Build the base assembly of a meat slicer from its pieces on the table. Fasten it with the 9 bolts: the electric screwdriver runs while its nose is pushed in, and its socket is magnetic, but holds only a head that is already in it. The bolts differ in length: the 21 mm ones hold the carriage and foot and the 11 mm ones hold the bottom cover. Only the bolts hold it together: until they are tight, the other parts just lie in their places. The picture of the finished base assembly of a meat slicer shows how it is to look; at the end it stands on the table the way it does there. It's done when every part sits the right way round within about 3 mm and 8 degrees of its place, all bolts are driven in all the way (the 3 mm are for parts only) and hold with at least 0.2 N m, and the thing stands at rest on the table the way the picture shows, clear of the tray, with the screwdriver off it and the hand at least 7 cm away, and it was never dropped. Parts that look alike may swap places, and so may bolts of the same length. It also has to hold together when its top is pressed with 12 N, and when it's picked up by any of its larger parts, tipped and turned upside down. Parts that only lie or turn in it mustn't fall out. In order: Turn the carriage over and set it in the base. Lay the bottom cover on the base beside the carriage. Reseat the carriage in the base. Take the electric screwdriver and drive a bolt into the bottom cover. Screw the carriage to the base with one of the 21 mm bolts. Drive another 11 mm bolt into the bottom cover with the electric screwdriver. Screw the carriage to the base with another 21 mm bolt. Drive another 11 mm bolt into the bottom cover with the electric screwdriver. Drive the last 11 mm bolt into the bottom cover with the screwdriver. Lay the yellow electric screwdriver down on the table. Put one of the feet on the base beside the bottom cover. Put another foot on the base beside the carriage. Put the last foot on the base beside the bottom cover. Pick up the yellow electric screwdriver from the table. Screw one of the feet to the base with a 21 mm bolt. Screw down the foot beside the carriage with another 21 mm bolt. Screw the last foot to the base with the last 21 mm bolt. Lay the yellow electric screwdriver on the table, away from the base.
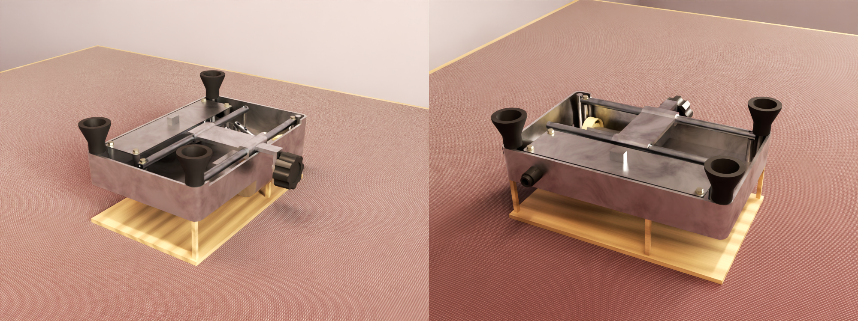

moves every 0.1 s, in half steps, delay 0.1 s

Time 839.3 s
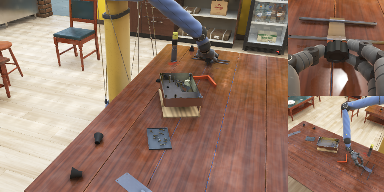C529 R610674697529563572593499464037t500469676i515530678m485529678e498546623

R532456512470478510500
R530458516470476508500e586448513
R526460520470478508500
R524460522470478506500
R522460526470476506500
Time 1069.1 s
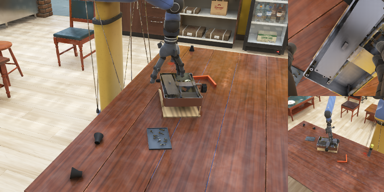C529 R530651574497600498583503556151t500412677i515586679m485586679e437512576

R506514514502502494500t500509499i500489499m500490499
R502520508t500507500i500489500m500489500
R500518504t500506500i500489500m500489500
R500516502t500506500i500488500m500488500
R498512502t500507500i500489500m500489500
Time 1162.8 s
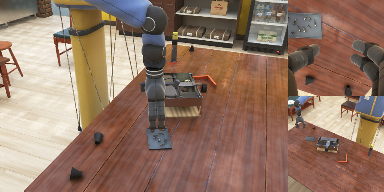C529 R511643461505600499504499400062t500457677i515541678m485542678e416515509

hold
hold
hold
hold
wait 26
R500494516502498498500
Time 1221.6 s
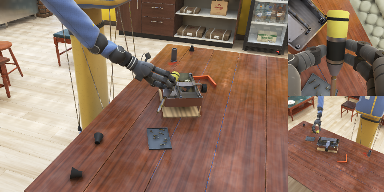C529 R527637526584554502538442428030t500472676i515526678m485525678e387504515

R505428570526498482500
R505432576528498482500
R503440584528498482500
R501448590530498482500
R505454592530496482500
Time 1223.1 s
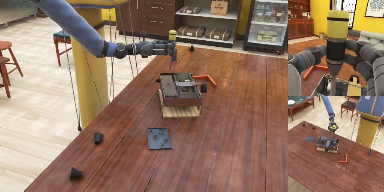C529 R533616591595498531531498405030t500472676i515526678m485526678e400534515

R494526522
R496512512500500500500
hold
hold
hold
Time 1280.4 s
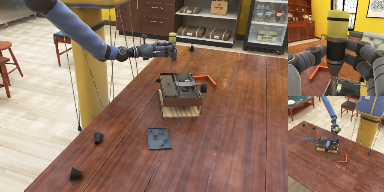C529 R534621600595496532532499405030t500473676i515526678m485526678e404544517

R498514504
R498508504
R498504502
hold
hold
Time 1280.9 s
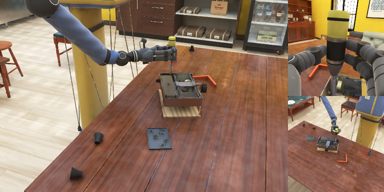C529 R534626600595495532532499405030t500473676i515526678m485526678e405547518

hold
Ri500485495
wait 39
R500500504
R500502504
R498504502
R498502502
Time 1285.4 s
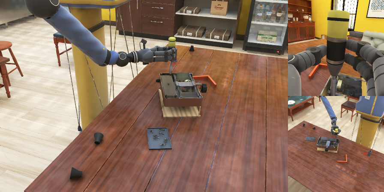C529 R534627600595495532532499405030t500473676i515526678m485526678e405548519

hold
hold
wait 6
R500496506
hold
hold
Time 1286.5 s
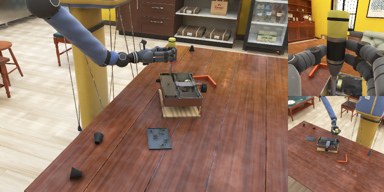C529 R534627600595496532532499405030t500473676i515526678m485526678e405549519

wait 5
R498498504
R498500504
R498504502
hold
R498496502
hold
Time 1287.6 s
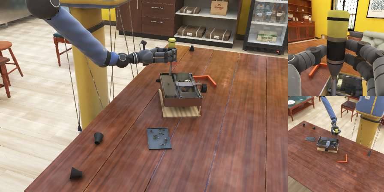C529 R534628600595495532532499405030t500473676i515526678m485526678e406549519

hold
R500496504
hold
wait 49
R498502502
R498506502
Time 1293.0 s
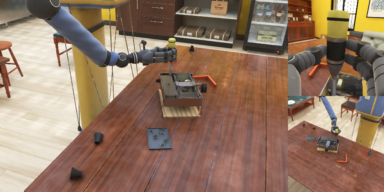C529 R534628600595495532532499405030t500473676i515526678m485526678e405549519

R498508504
hold
hold
R498502502
hold
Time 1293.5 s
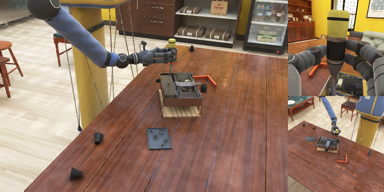C529 R534629600595495532532499405030t500473676i515526678m485526678e406550519

hold
hold
hold
hold
hold
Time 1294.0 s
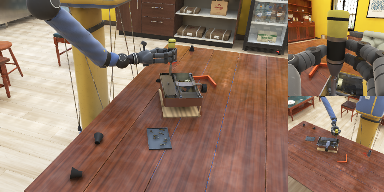C529 R534629600595495532532499405030t500473676i515526678m485526678e406550519

hold
hold
hold
hold
hold
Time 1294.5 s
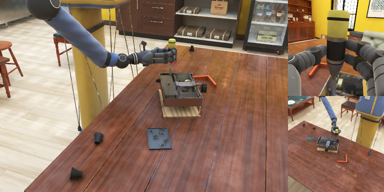C529 R534629600595495532532499405030t500473676i515526678m485526678e406550519

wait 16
R498500502
R498498502
R498496502
hold
R498500502t500515495i500489497m500488496
Rt500504499i500497499m500496499
Rt500499500i500501500m500501500
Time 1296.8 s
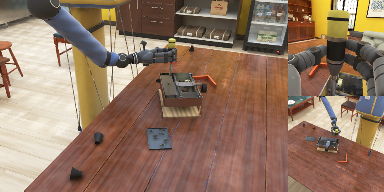C529 R534629600595495532532499405030t500473676i515526678m485526678e406550519

Rt500498500i500502500m500502500
Rt500497500i500503500m500503500
Rt500497500i500503500m500503500
hold
Rm500502500
Ri500501500
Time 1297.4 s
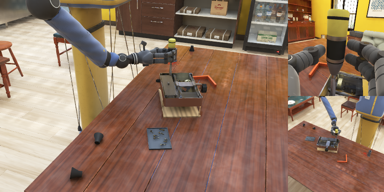C529 R534629600595495532532499405040t500468677i515530678m485530678e406550519

hold
hold
hold
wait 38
R498498504498500500500
R498498506494500502500
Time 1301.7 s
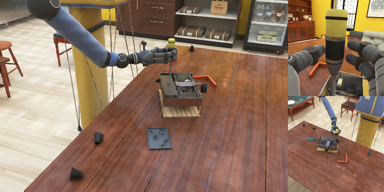C529 R534629600595495532532499405041t500467677i515531678m485531678e406550519

R498498508492500502500
hold
R498496504
hold
hold
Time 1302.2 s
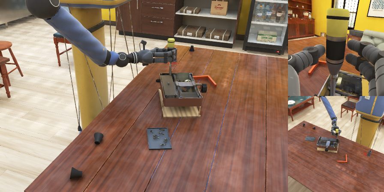C529 R534629601595498532532495405041t500467677i515531678m485531678e405549519

hold
hold
hold
hold
hold
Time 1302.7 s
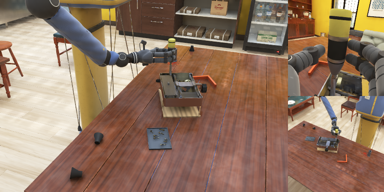C529 R534629601595498532532495405041t500467677i515531678m485531678e405549519

hold
Rt500505500i500495500m500495500
hold
Rt500505500i500495500
Rt500501500i500500499m500495500
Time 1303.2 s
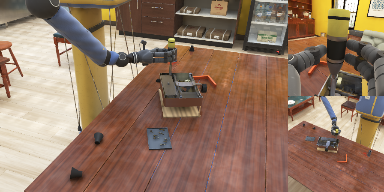C529 R534629601595498532532495405034t500471677i515528678m485528678e405549519

Rt500506498i500496499m500497499
Rt500514495i500490497m500491497
Rt500521492i500484495m500485495
Rt500521492i500483495m500484495
Rm500484495
hold
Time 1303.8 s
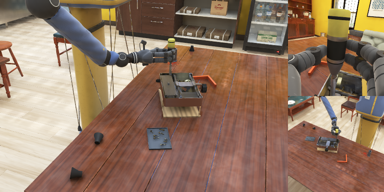C529 R534629601595498532532495405031t500473676i515527678m485526678e405549519

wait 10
R498500502
R498502502
R500504502
hold
R498502502
hold
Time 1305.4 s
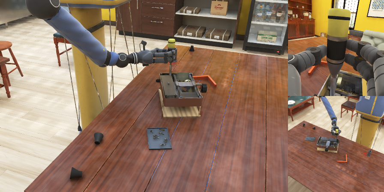C529 R534630601595497532532496405031t500473676i515527678m485526678e406550519

hold
R498502504
hold
R498502502t500520493
R498502502
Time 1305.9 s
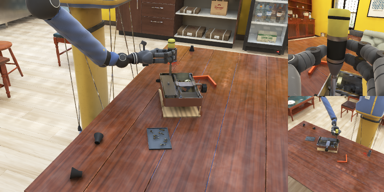C529 R534630601595497532532495405031t500473676i515527678m485526678e406550519

hold
R498502502m500484494
R498502502
hold
R498502502m500484495
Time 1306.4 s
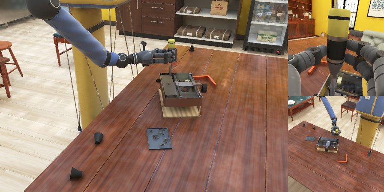C529 R534630601595497532532495405031t500473676i515527678m485526678e406550519

R498504502
hold
hold
hold
hold
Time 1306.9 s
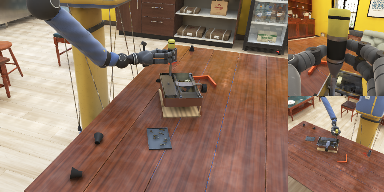C529 R534630601595497532532495405031t500473676i515527678m485526678e406550519

hold
R498502502t500518494i500482494m500482494
Ri500481493m500481493
R498504504i500482494m500483494
Ri500483495
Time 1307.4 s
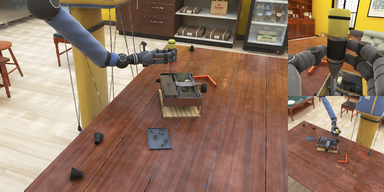C529 R534630601595497532532495405031t500473676i515527678m485526678e406550519

R498502502t500520493
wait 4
R496504502
hold
R498502504
R498502504
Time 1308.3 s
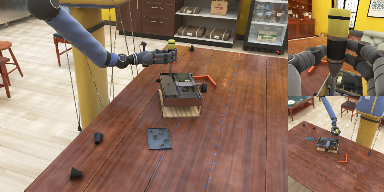C529 R534631601595497532532495405031t500473676i515527678m485526678e406550519

hold
hold
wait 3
Re355546561
hold
hold
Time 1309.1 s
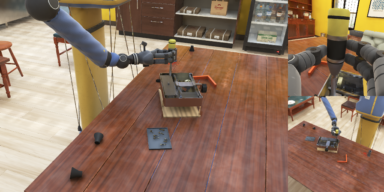C529 R535631602595497532532496405031t500473676i515527678m485527678e404551520

Rt500519493
Rm500482494
hold
hold
hold
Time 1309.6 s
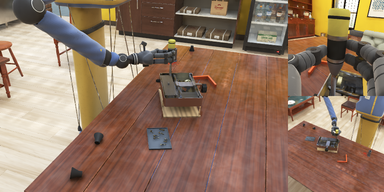C529 R534631601595497532532495405031t500473676i515527678m485527678e389556527

hold
hold
hold
hold
R498498502
R498494502
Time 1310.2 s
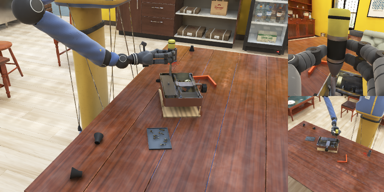C529 R534631601595497532532495405031t500473676i515527678m485526678e388557527

R498494502
Rt500517494i500485495m500485495
Rt500508498i500493498m500493498
Rt500499500i500501500m500501500
Rt500498500i500502500m500502500
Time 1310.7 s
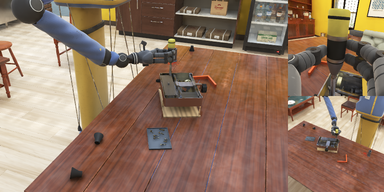C529 R534630601595497532532496405031t500473676i515527678m485527678e388556527

R498498504t500498500i500503500m500503500
Rt500498500i500503500m500503500
hold
Rt500498500m500501500
hold
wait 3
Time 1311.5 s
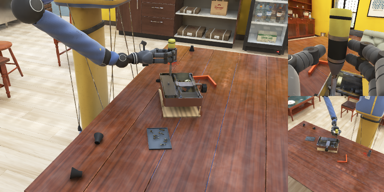C529 R534630601595498532532495405040t500468676i515531678m485531678e388556527

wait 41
Rt500503500i500496500m500497500
Rt500505500i500495500m500496500
Ri500495500m500496500
Rt500499500i500495500m500496500
Rt500503499i500497499m500498499
Rt500512496i500491497m500492498
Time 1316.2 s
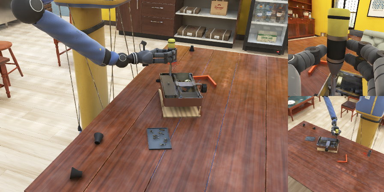C529 R534630601595498532532495405034t500471677i515528678m485528678e388556527

Rt500521493i500487496m500487496
Rt500522492i500485495m500485496
Rt500522492i500484495m500485495
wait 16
Rm500484495
hold
hold
hold
hold
hold
Rt500512497i500491498m500491498
Rt500501500i500499500m500499500
Rt500499500i500501500m500501500
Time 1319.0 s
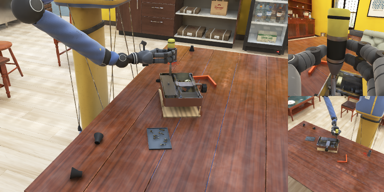C529 R534630601595498532532495405031t500473676i515527678m485527678e388556527

Rt500498500i500503500m500503500
Rt500497500i500503500m500503500
hold
Ri500502500
hold
hold
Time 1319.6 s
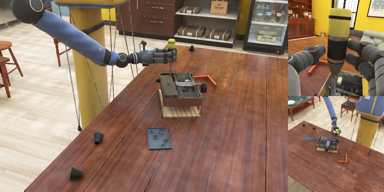C529 R534630601595498532532495405039t500468677i515531678m485530678e388556527

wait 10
Rt500505500i500494500m500495500
hold
Rt500505500m500495500
Rt500501500i500499500m500499500
Rt500509497i500494498m500495498
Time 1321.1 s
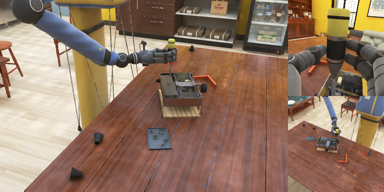C529 R534630601595498532532495405034t500471677i515528679m485528678e388556527

Rt500517494i500488496m500488496
Rt500523491i500483494m500483494
Rt500521492m500484495
Rt500521492i500483495m500484495
hold
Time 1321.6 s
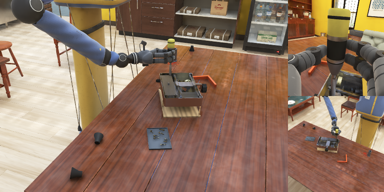C529 R534630601595498532532495405031t500473676i515527678m485526677e388556527

hold
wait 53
R500486500502500502500
R500474498504500504500
R498458500502498504500
R494454498498496504500
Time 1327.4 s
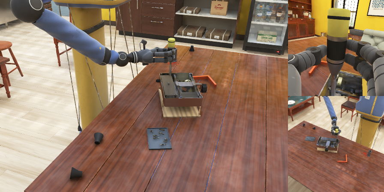C529 R534628600595498532532498405031t500473676i515527678m485526677e388554526

R488458488492486506500
R484466474488476508500
R482470466484470512500
R480474464482468514500
R482470464482468514500
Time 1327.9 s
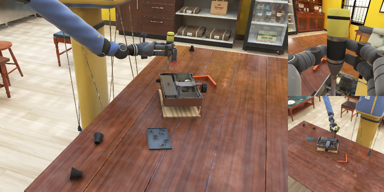C529 R531619596589508545546493411031t500473676i515527678m485526677e389531518

R484468466482468514500
R484468466482468514500
R484470466482468514500
R484474466480466512500
R484478464480466508500
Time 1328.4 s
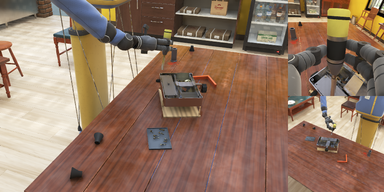C529 R526613587570528565570488430031t500473676i515526678m485526677e389505514

R482484462482466504500
R480488460482466500500
R482492462482464498500
R484494464482464498500
R486492466482464498500
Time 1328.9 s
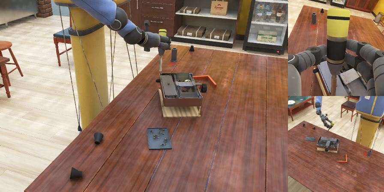C529 R520610577547542577588480457031t500473676i515526678m485526677e390499514

R484492466482464498500
R486494466482464498500
R488494466482466498500
R488496466484466496500
R486500464484464494500
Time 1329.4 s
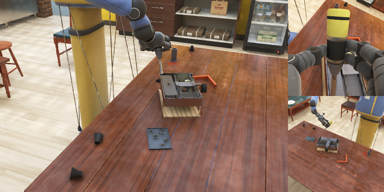C529 R516610567524554581596473490031t500473676i515526678m485526677e394510513

R486502464484464492500
R488502466484464492500
R488500472486470492500
R490500480490476494500
R492500484492480496500
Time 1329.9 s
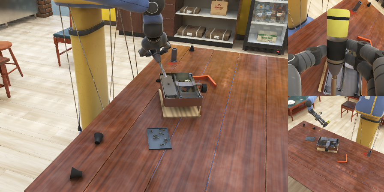C529 R512612557506564577592466521031t500473676i515526678m485526678e403523513

R494500484492482496500e530506494
R496498486492484496500e528484492
R494496486492486496500e524476492
R494496486494486496500e522476494
R492500490494488496500e520482494
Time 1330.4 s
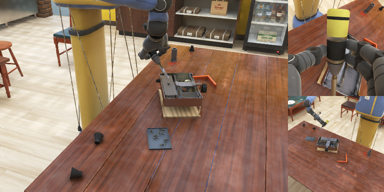C529 R510612552497569572586464537031t500473676i515526678m485526678e409521511

R492496488494488496500e518480496
R492496486494488496500e520478496
R494500488494486496500e520482496
R494500488492486496500e518482496
R492496486492486494500e518478496
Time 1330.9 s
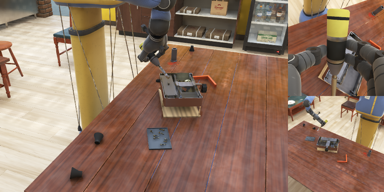C529 R508614548492572569580463548031t500473676i515526678m485526678e413516510

R492494484492486494500e516474496
R490504486492484496500e518480496
R490500478490480494500e518478496
R488490470486476492500e520462496
R484490462484472490500e520452496
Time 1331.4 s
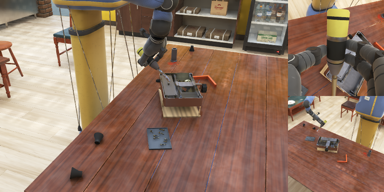C529 R507617544488576563572463558031t500473676i515526678m485526678e416513509

R482504458482468488500e520464498
R480516454480464486500
R484514456480466488500e510484498
R482520458480468490500
R484514456480466488500
